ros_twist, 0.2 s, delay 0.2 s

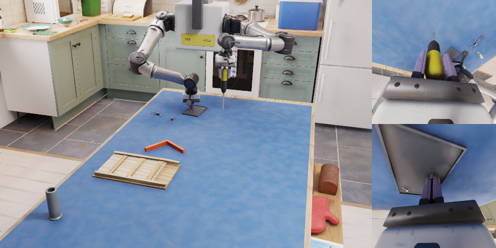R 347 34 19, -20 -7 -98, 34 -94 0, 2. L 481 250 269, 5 1 -100, 26 -97 1, 32. Base. Camera 2413 642 877, -87 -27 -41, -30 96 0

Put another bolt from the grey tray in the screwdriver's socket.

right_twist: {linear: {x: 0.073, y: -0.019, z: 0.050}, angular: {x: 0.47, y: -0.07, z: 0.32}}
right_gripper: {position: 0.000}
left_twist: {linear: {x: 0.000, y: 0.000, z: 0.000}, angular: {x: 0.00, y: 0.00, z: 0.00}}
left_gripper: {position: 0.000}
cmd_vel: {linear: {x: 0.000, y: 0.000}, angular: {z: 0.00}}
